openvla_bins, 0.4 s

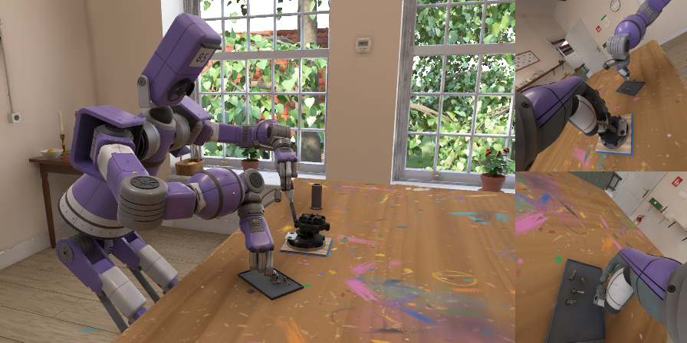R 14 246 991, 2 97 23, 23 22 -95, 0, tips 18 36 106, 19 58 108, 6 44 74, -10 40 66. L 85 49 1277, 7 99 -14, -13 15 98, 18, tips 9 -30 124, 24 -57 124, 10 -68 124, -10 -44 56. Base. Camera 1256, -1 -97 -22

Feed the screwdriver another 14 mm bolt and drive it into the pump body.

128 128 128 128 128 128 0 128 128 128 128 128 128 128 128 128 128 128 128 128 128 128 128 128 128 8 129 131 130 128 126 129 128 128 128 128 128 128 128 128 128
